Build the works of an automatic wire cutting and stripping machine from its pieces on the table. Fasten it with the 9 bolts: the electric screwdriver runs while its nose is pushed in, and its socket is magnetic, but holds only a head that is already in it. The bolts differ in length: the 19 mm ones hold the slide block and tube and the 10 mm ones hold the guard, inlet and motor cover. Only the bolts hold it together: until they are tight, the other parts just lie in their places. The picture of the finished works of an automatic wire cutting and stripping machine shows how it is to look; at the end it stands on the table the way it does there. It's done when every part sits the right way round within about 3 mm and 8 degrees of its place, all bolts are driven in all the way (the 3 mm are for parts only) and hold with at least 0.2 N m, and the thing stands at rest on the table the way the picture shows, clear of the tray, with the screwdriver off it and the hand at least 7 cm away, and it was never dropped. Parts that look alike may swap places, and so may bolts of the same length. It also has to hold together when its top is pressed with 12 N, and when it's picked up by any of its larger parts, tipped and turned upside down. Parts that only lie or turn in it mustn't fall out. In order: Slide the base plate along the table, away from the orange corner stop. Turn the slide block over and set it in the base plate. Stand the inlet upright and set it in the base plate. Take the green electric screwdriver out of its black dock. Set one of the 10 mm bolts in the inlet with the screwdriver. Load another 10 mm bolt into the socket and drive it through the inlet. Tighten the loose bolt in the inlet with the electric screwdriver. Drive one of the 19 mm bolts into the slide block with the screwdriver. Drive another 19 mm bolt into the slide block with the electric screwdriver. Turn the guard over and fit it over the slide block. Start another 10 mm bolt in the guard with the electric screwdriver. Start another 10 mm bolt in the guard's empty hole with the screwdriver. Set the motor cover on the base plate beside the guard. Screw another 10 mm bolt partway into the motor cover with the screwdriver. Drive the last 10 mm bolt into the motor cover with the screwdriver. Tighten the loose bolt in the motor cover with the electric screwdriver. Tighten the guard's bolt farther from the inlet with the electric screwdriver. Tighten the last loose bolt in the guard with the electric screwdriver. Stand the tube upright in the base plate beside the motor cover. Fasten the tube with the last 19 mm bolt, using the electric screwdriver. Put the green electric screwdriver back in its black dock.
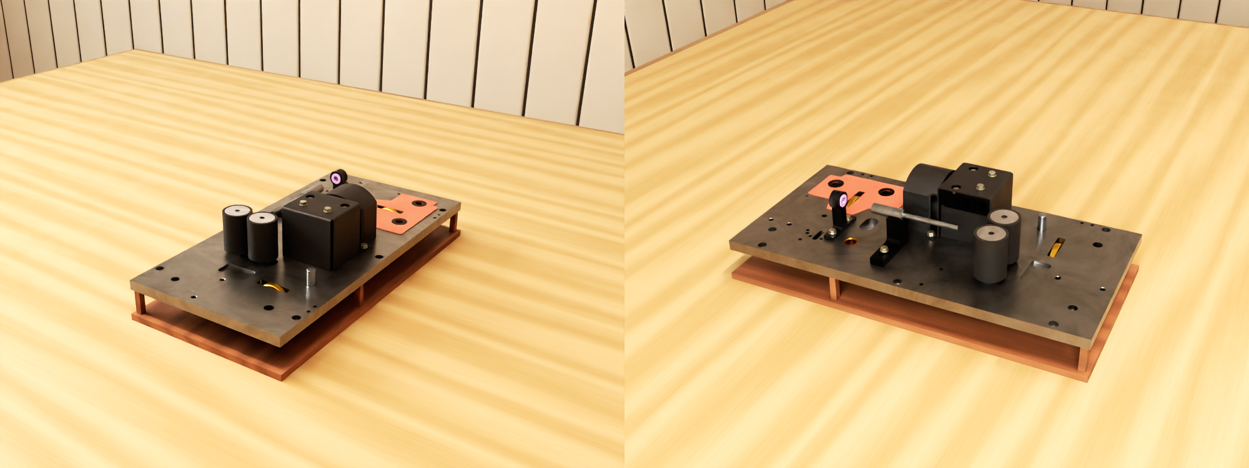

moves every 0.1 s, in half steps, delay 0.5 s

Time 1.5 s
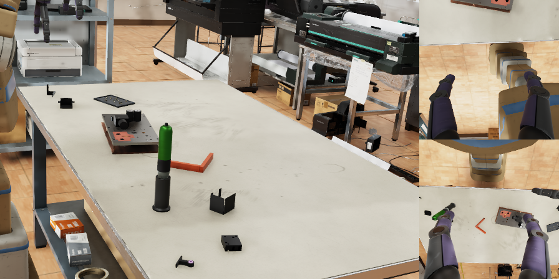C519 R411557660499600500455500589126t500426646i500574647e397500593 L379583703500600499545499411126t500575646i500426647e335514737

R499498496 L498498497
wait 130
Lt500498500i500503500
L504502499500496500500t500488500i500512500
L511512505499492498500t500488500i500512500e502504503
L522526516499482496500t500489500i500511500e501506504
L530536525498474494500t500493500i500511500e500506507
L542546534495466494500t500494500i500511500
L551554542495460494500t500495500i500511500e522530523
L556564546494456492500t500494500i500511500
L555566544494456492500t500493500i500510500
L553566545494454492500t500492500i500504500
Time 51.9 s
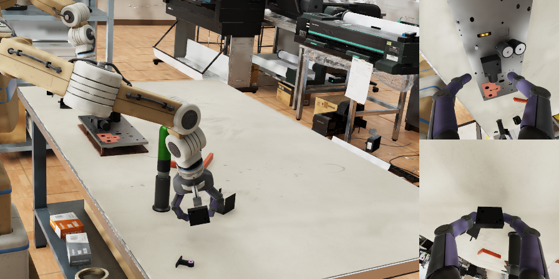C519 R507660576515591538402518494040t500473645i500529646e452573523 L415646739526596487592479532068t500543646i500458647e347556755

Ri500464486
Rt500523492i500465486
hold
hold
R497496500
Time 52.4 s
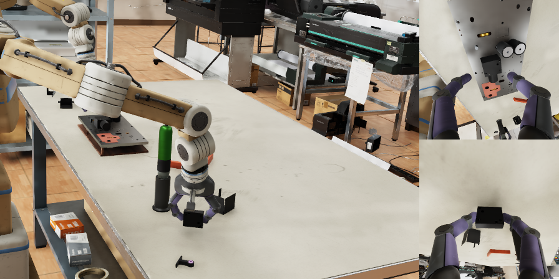C519 R504664577503592539400500509040t500472645i500529646e455575529 L415646739527595487592479532068t500543646i500458647e347556755

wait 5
R498498501
R498500501
R497502500503498500500
R499504498503496500500
R500506500503494500500
R498506501
R499504498501498502500
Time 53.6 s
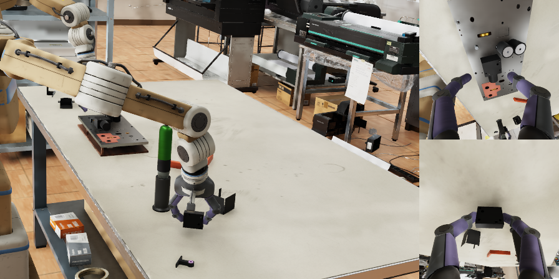C519 R504664577503592539400500509040t500472645i500529646e455575529 L415646739526595487592479532068t500543646i500458647e347556755

R499502498
R499502498
R497500500
R497500500
hold
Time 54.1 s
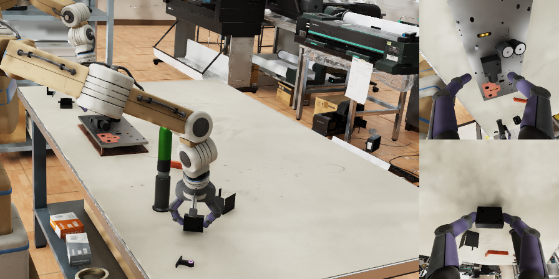C519 R505667578501591541400499505040t500472645i500529646e456576531 L415646739526595487592479532068t500543646i500458647e347556755

R497496500
Ri500466487
hold
hold
hold
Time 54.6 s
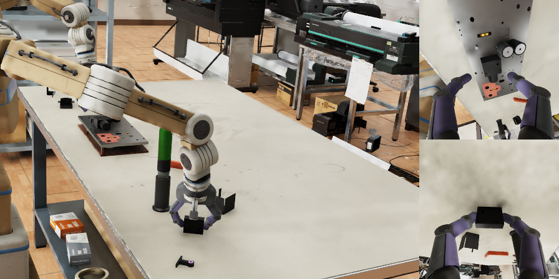C519 R505668577501591541400498505040t500472645i500529646e456577532 L415646739526595487592479532068t500543646i500458647e347556755

hold
hold
Rt500521493i500469488
R496496501t500509498i500485497
Rt500499500i500501500
R497496500500498500500t500498500i500503500
Rt500496500i500504500
Rt500490500i500510500
Rt500489500i500510500
Rt500493500i500506500
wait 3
